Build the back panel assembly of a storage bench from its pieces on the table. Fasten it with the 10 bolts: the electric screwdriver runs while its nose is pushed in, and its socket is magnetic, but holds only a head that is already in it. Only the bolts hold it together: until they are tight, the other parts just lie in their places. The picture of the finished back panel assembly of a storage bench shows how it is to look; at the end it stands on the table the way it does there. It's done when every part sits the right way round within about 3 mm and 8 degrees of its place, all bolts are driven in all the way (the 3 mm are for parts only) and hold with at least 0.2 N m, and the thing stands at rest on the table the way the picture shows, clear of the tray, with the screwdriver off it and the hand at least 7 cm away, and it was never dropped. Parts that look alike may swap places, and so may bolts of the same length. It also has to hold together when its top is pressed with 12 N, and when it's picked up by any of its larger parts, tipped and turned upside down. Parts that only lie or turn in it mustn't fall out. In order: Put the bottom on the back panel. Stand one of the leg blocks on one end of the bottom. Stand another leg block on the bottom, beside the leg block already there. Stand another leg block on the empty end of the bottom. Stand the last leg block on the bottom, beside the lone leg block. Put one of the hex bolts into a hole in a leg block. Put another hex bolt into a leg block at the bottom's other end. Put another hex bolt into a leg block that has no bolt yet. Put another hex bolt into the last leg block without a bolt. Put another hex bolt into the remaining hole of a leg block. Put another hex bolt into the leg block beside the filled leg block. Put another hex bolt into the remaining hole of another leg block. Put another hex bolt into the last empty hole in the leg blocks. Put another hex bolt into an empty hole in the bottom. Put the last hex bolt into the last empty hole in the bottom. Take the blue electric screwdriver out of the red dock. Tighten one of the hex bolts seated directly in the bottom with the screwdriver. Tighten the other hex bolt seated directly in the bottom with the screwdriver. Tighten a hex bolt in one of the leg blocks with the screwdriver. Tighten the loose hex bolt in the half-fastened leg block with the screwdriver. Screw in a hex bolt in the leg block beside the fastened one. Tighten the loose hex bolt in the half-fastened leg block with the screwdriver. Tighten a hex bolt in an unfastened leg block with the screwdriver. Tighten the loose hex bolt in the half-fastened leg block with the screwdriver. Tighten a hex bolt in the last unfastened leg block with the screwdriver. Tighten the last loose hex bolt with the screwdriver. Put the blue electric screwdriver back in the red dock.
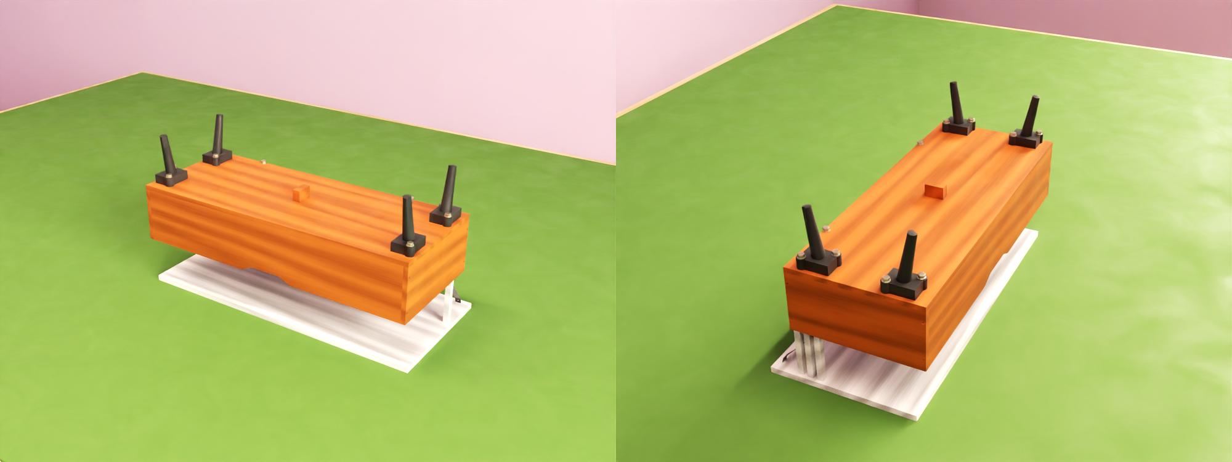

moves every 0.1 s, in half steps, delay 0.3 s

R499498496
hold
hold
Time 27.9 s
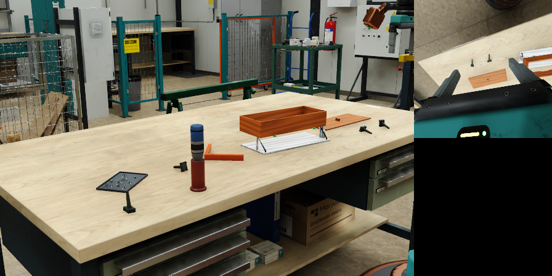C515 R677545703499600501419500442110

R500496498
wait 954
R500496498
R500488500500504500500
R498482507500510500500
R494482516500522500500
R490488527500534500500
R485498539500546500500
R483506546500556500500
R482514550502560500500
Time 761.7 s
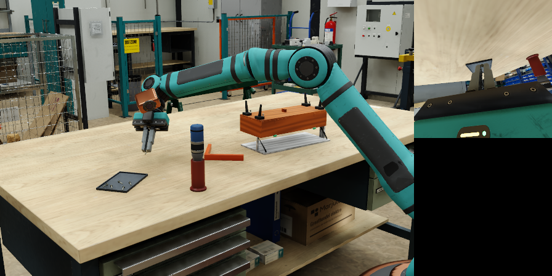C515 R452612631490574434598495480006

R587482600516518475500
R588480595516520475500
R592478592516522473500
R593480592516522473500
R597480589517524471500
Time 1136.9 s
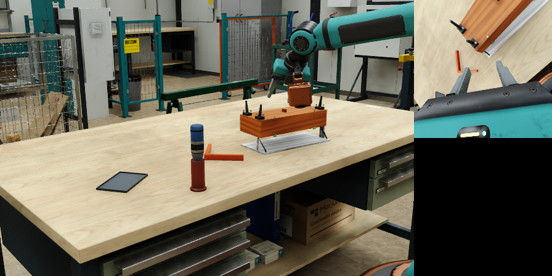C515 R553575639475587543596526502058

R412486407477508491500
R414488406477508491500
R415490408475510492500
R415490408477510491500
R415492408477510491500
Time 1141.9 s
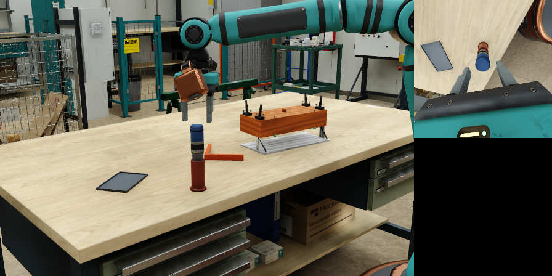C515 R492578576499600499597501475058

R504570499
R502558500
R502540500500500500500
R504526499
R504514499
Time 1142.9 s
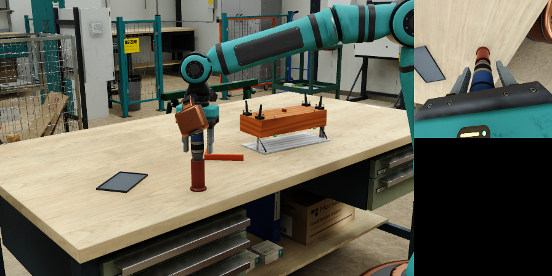C515 R492599576499600499597501475058

R502498500500500500460
R502498500500500500490
R502498500500500500490
R502498500500500500490
hold
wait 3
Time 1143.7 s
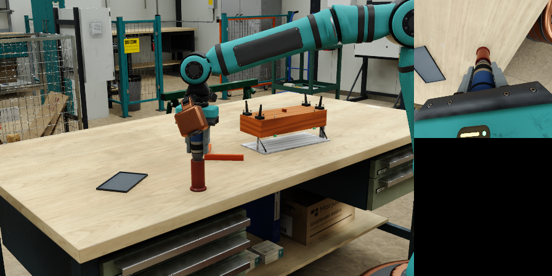C515 R492600576499600499597500475037

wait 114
R502496500
R504488499
R504478499
R504460499
R504444499
R502436500
R502436500
R500438498
R502440500
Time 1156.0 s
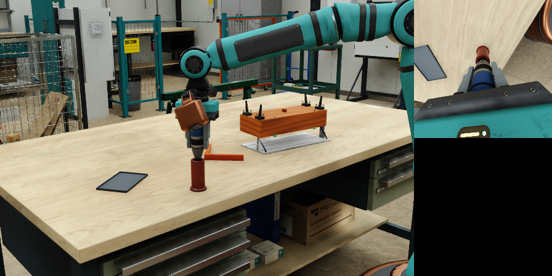C515 R492593576499600499597501475037

R504438499
R507438502
R515438519
R528442538
R547446564
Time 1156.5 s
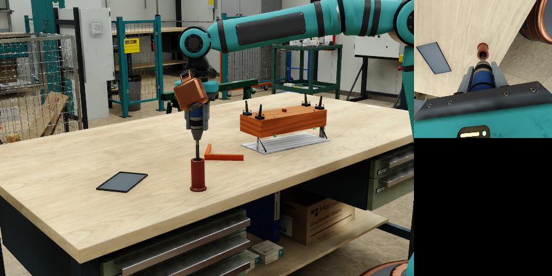C515 R492580576499600499597501475037

R560450582
R569454592500504500500
R570460596500510500500
R572466597500520500500
R573472599502530500500
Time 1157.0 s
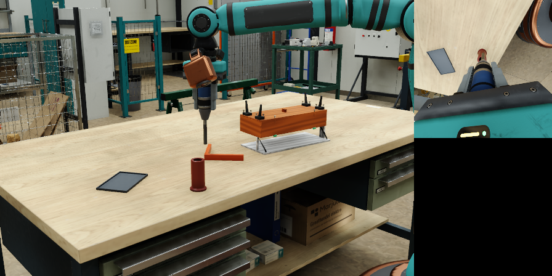C515 R500568588499600499597501475037

R573474599502538500500
R573476599502540500500
R573480601502542500500
R575482601502542500500
R575484601502542500500
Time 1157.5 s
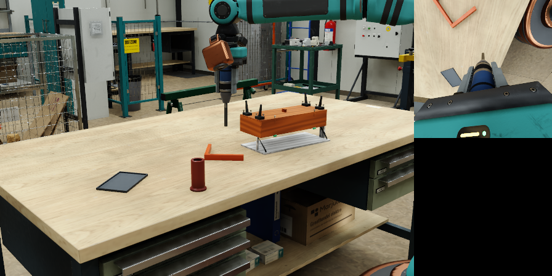C515 R518562612499600499588501453037

R575486601502540500500
R575488601502540500500
R575492601502538500500
R575494601502530500500
R575498601500518500500
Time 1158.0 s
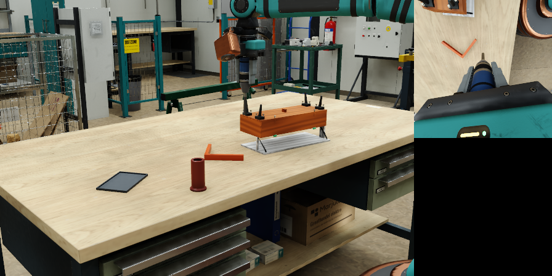C515 R532559633499600499571501430037

R574502597
R571508591
R559516578502502500500
R547522562
R531526542
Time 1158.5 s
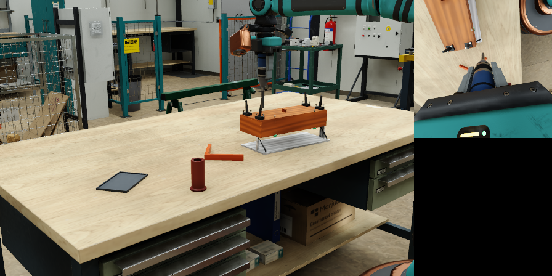C515 R548559656498600499559500419037

R518526522
R509520510
R504512501
R502504500
hold
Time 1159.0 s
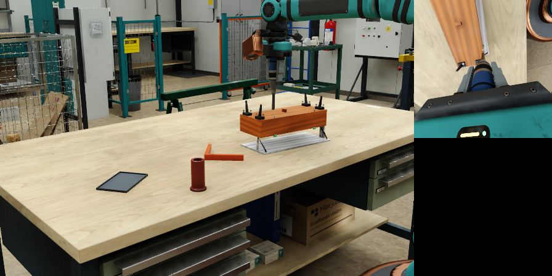C515 R557565667498600500558501418037

hold
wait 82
R503496497
R507498494
R510500491
R512502489
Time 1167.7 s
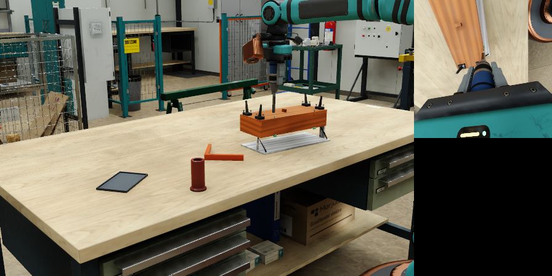C515 R557567667498600500558501418037

R513504486
R510506489
R508508492
R503508497
R504504499
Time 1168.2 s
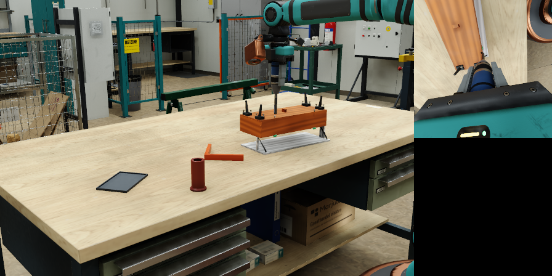C515 R559568665498600500558501418037

R502500500
R500498502
hold
R499496502
R500496502
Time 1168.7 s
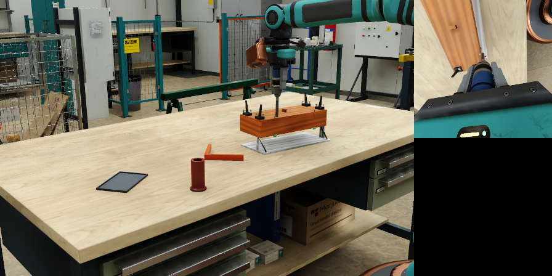C515 R559570665498600500558501418037

R500496502
R500496502
R500496502
R500496502
hold
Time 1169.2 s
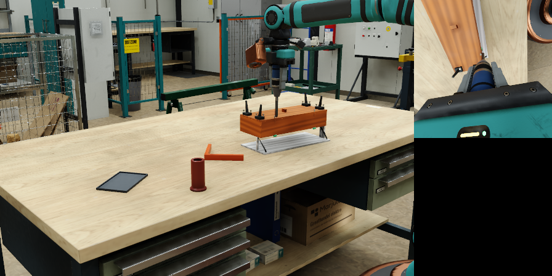C515 R559570666499600500558501418037

R501494498
R501492496
R500486500
R499480504
R498478509
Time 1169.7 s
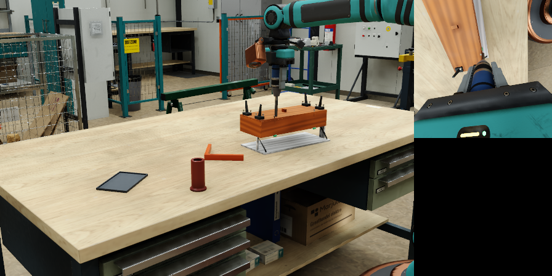C515 R559570666499600500558501418037

R498482509
R497486505
hold
hold
R502496500
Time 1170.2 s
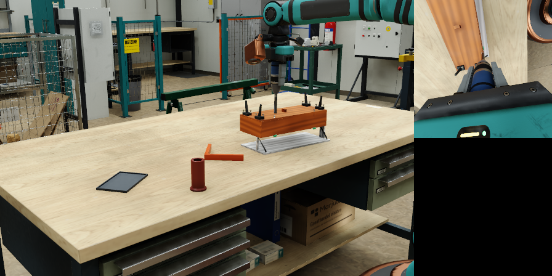C515 R558567668499600500558501419037

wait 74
R503498495
R504502491
R505506486
R504508484
R505508486
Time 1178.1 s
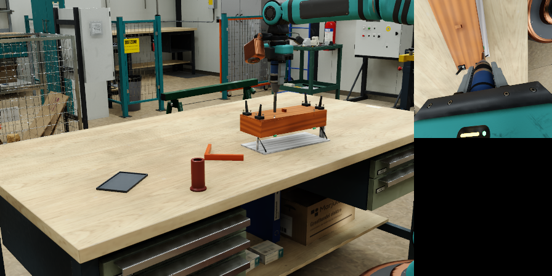C515 R558567667499600500558501418037

R504508491498500500500
R503506495
R502502500
R502500501
R501496504
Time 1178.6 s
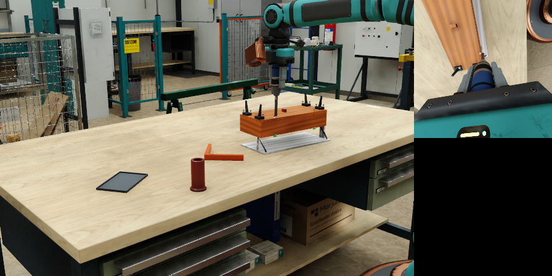C515 R558570665498600499558500418037

hold
R500496502
R500496502
hold
R500494502
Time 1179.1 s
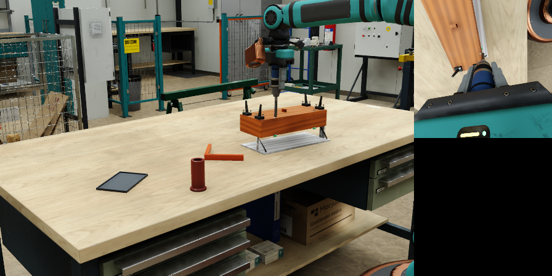C515 R558570666498600499558500418037

hold
hold
R503494497
R502488500
R501480504
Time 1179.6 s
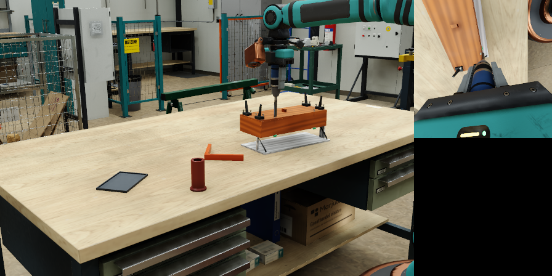C515 R558570666498600499558500418037

R500478508
R498480509
R500484506
hold
hold
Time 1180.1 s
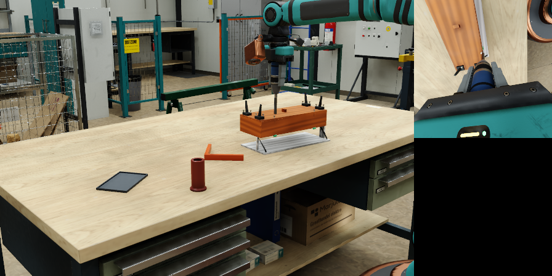C515 R558567667498600499558500418037

hold
hold
hold
hold
hold
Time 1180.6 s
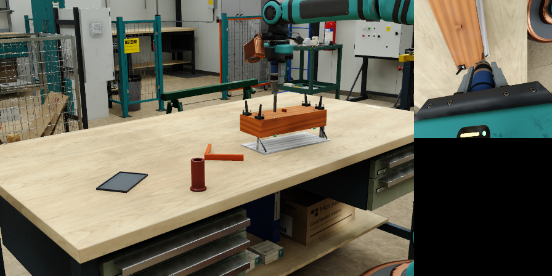C515 R558566668498600499558500418037

hold
hold
hold
hold
hold
